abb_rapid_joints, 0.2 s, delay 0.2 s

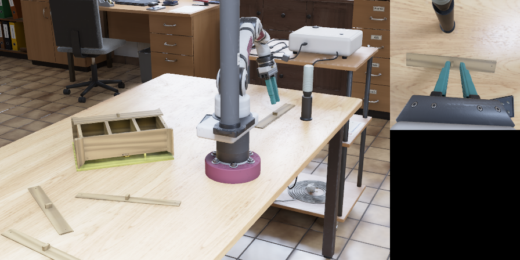R joints 75 65 49 -40 85 -91, 78 -529 828, -27 1 -96, 4 100 0, 24. Camera -715 1460 1517, 47 -81 -35, -87 -49 -2
MoveAbsJ [74.9,65.2,48.9,-40.2,84.6,-91.3], vmax, fine, tool0;
g_MoveTo 23.8;

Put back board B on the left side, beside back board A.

MoveAbsJ [75.6,68.3,47.3,-37.0,81.4,-91.1], vmax, fine, tool0;
g_MoveTo 19.8;
